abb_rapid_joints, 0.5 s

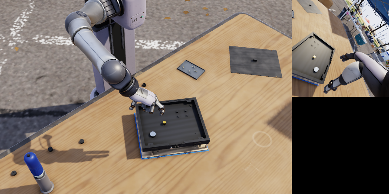R joints 130 50 40 53 -32 -68 -52, 587 -353 988, 0 0 -100, 76 65 0, 81, tips 13 -11 103, 20 89 104, 5 89 105, -8 33 56. Torso joints 658. Base. Camera 1046 -765 1788, -48 43 -77, 66 76 1
MoveAbsJ [130.2,49.6,40.5,53.1,-32.2,-67.7,-52.1], vmax, fine, tool0;
g_MoveTo 80.6;
Set_thumb [12.6,-10.6,103.2];
Set_index [19.8,88.9,104.3];
Set_middle [5.2,89.5,105.3];
Set_ring [-7.9,33.5,55.7];
Set_torso [658.0];
Set_base [0.0,0.0,0.0];

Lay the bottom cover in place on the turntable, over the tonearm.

MoveAbsJ [130.3,49.5,40.4,53.3,-32.2,-67.6,-52.0], vmax, fine, tool0;
Set_thumb [12.5,-10.2,103.3];
Set_index [19.9,88.9,104.3];
Set_middle [5.3,89.5,105.3];
Set_ring [-7.9,33.5,55.6];
Set_base [11.7,97.4,0.2];
